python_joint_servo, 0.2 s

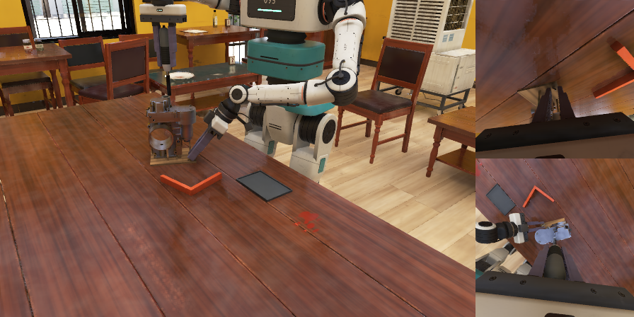R joints 101 26 -87 83 -82 98 28, 509 -115 318, 2 1 -100, 50 -87 0, 30. L joints 47 25 -80 94 -146 49 -151, 501 -26 27, 42 -44 -79, 72 69 0, 17. Torso joints 409. Base. Camera 1214 818 553, -67 -60 -44, -67 74 1
right.servo_j([1.755, 0.451, -1.511, 1.450, -1.429, 1.710, 0.493])
right.gripper.move(0.030)
left.servo_j([0.822, 0.445, -1.397, 1.646, -2.555, 0.849, -2.640])
left.gripper.move(0.017)
torso.move(0.409)
base.move(0.000, 0.000, 0.000)

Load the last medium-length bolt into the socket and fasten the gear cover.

right.servo_j([1.757, 0.451, -1.510, 1.450, -1.428, 1.711, 0.493])
right.gripper.move(0.000)
left.servo_j([0.819, 0.438, -1.399, 1.632, -2.558, 0.841, -2.641])
